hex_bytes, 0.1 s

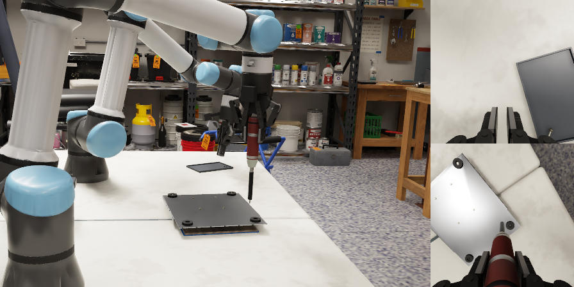R 105 235 1347, 0 100 1, 90 0 -44, 32. L 38 396 1900, -19 97 -18, -30 12 95, 11. Camera 485, 1 19 98, 100 -4 0

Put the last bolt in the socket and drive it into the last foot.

7C0852846800800800BE27B28F78067957528D0DFD
